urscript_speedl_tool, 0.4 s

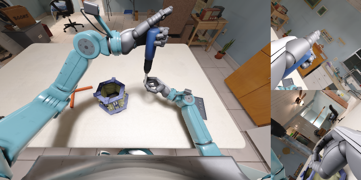R 39 347 271, -95 -20 -24, -25 -1 97, 0, tips 18 41 106, 19 53 107, 7 45 63. L 93 123 235, 83 -2 -55, -55 -4 -83, 0, tips 67 -94 80, 22 -47 81, 5 -44 80. Base. Head 0 55. Camera 526, 0 82 57, 100 0 0

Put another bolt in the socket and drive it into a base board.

speedl(in_tool([0.002, 0.002, 0.002, 0.00, 0.00, 0.00]), a=5) # right
rq_move(255) # right
set_thumb([0.000, 0.000, 0.000]) # right
set_index([0.000, 0.000, 0.000]) # right
set_middle([0.000, 0.000, 0.000]) # right
speedl(in_tool([0.000, 0.000, 0.000, 0.00, 0.00, 0.00]), a=5) # left
rq_move(255) # left
set_thumb([0.000, 0.000, 0.000]) # left
set_index([0.000, 0.000, 0.000]) # left
set_middle([0.000, 0.000, 0.000]) # left
set_base([0.000, 0.000, 0.000])
set_head([0.00, 0.00])
